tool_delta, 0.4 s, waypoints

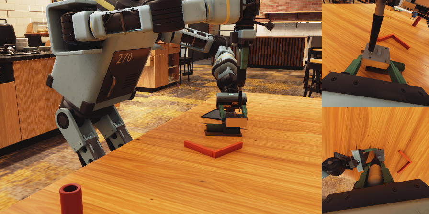R 284 123 1115, -1 100 -1, 4 -1 -100, 32. L 266 317 1119, -5 47 -88, -100 0 6, 70. Base. Camera 369, 0 24 97, 100 1 0

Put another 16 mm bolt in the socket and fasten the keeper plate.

R499498508500500500468 L500500500500500500490 B500500500
